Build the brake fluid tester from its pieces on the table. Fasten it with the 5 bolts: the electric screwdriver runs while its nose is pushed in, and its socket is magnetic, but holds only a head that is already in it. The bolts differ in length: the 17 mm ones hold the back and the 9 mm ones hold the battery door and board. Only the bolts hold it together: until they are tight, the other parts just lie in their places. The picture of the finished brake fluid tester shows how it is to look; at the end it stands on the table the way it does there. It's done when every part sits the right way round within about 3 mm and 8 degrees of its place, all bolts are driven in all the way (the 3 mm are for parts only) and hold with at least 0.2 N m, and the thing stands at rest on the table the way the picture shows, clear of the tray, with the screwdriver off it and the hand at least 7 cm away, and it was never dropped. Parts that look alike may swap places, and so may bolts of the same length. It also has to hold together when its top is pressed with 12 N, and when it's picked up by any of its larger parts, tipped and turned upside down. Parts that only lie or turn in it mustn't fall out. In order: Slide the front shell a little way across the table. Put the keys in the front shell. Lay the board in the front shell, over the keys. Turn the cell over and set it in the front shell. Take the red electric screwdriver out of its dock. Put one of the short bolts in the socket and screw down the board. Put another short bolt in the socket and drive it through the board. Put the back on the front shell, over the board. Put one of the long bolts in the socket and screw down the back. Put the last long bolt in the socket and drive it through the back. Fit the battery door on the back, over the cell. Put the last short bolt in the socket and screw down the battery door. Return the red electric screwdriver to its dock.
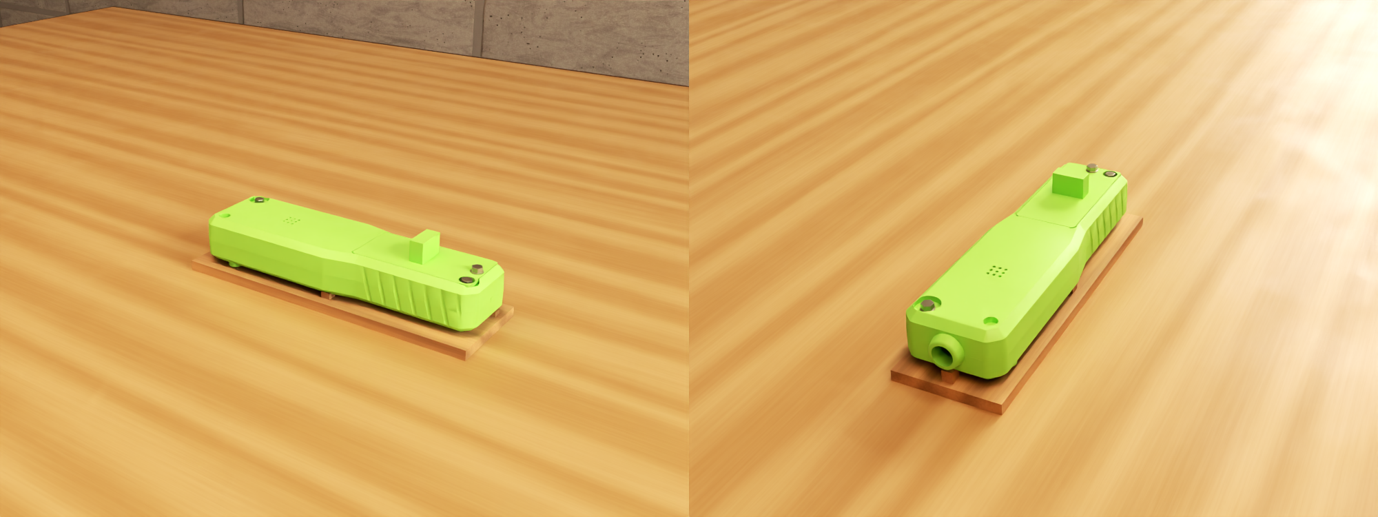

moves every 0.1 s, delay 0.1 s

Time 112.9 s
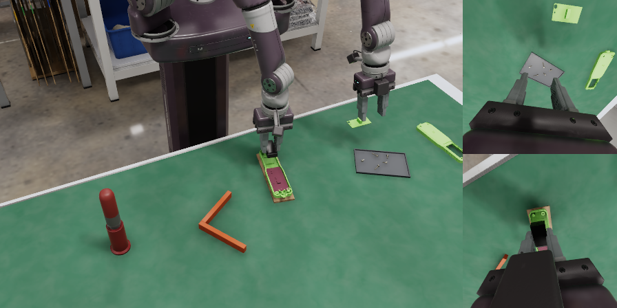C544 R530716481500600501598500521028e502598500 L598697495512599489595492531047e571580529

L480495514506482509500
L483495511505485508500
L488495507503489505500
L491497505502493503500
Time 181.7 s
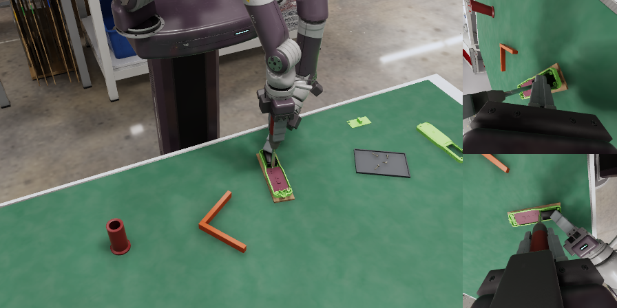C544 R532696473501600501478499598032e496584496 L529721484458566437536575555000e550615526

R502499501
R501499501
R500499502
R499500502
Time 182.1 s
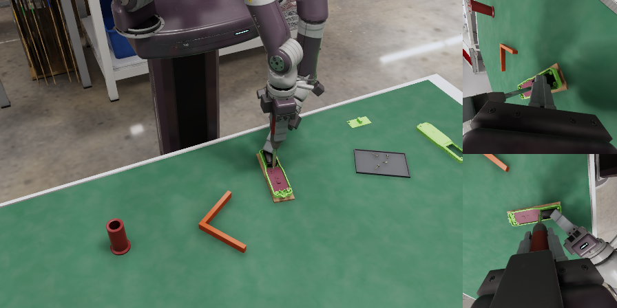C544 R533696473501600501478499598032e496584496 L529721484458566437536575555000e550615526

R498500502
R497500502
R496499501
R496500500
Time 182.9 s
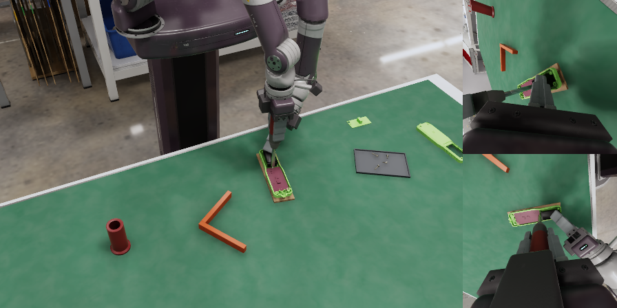C544 R532696473502600501478500598032e495583496 L529721484458566437536575555000e550615526

R502499499
R502499500
R501499501
R499499502
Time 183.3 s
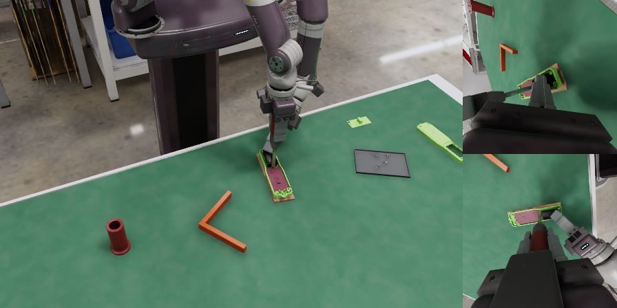C544 R532696473501600501478499598032e496584496 L529721484458566437536575555000e550615526

hold
hold
hold
hold
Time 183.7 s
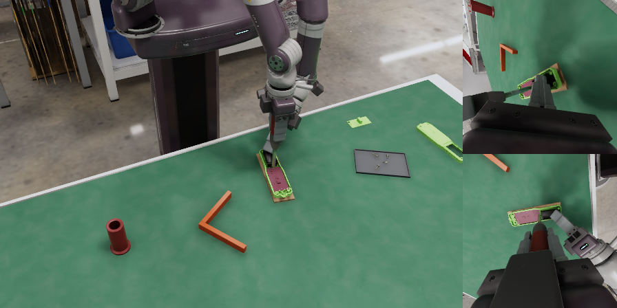C544 R532696473501600501478500598032e496584496 L529721484458566437536575555000e550615526

hold
hold
R499497501
R498494500 L499503501
R497491500 L499501501
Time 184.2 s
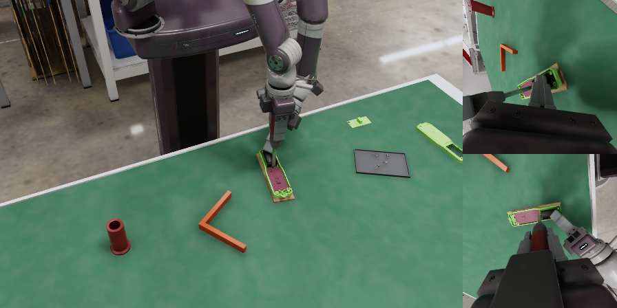C544 R532695473501600501478500598032e496583496 L529721484458566437536575555000e550615526

R497490500 L500498501
R497491500 L500495500
R498494501 L499492500
L499490501
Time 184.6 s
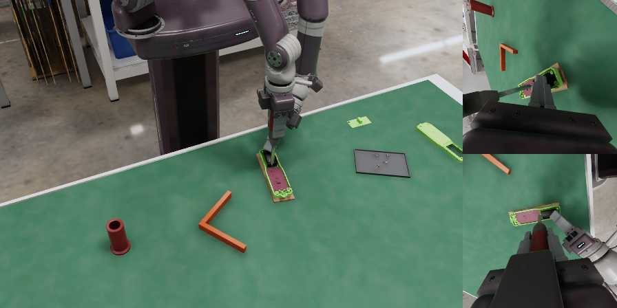C544 R531692473501600501478499598032e494581497 L529720484459567438536575556000e550613526

R499498501 L499491501
L499493500
L499495500
hold
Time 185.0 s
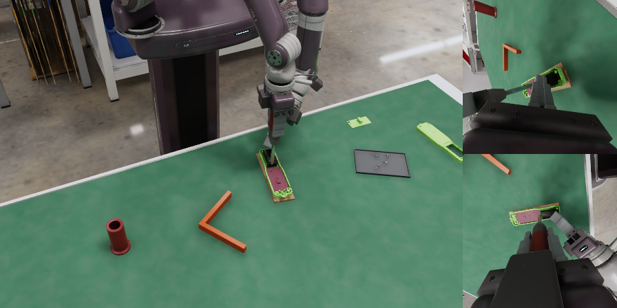C544 R531692473501600501478499598032e494581497 L529717484459567438537574556000e549610527

hold
L499500501
hold
hold
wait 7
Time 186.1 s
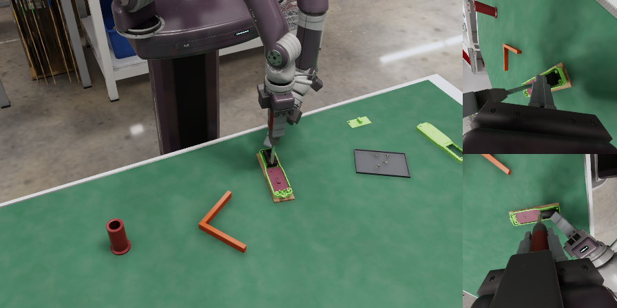C544 R531692473501600501478499598032e494581497 L529717484459567438537574556000e549609527

hold
hold
hold
hold
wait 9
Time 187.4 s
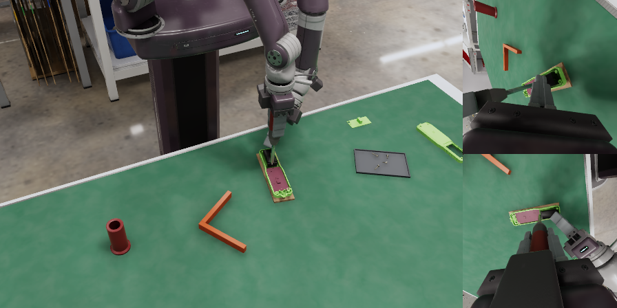C544 R531692473501600501478499598032e494581497 L529717484459567438537574556000e549610527

hold
hold
hold
hold
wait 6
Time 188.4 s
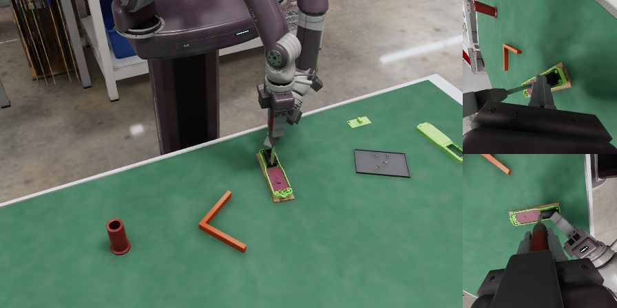C544 R531692473501600501478499598032e494581497 L529717484459567438537574556000e549610527

hold
hold
hold
hold
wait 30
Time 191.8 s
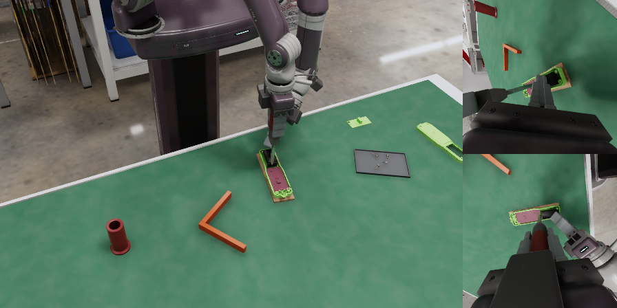C544 R531692473501600501478499598032e494581497 L529717484459567438537574556000e549610527

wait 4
L499500501
R500500500 L499501501
R501501500 L499503501
R502502500 L500504500
R502502500 L500505500
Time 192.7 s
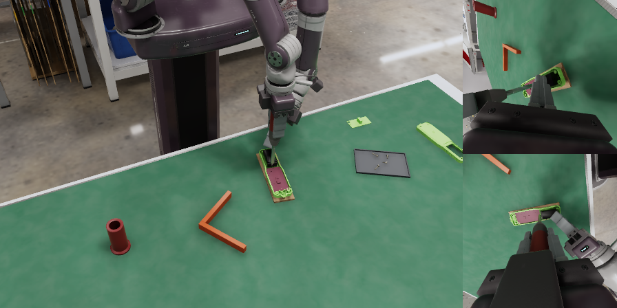C544 R532693473501600501478499598032e494581497 L529718484459567438537574556000e549610527

R502501499 L499505501
L499505501
L499504500
L499504500
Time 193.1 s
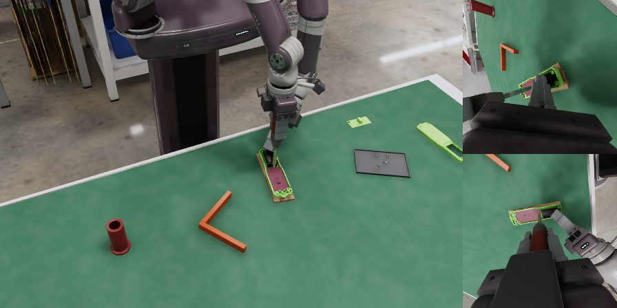C544 R533694472501600501478499598032e495583496 L529720484459567438537574556000e550613527

L499504500
L500503501
L500504501
hold
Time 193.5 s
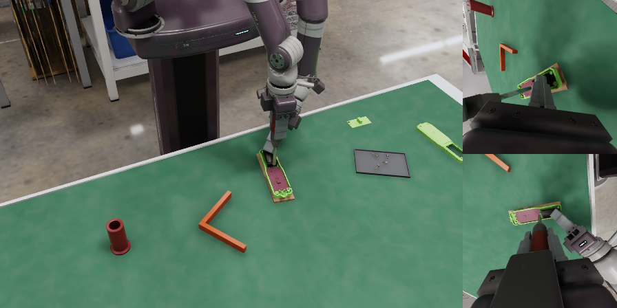C544 R533694472501600501478499598032e495583496 L529721484458566438536575555000e550614526

L499504501
hold
hold
hold
hold
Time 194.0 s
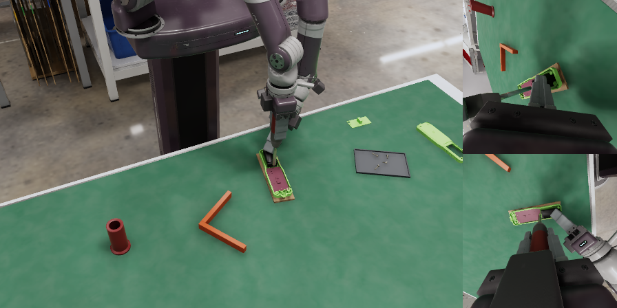C544 R533694472501600501478499598032e495583496 L529721484458566437536575555000e550615526

hold
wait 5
R499499500
R499500500
R500501500
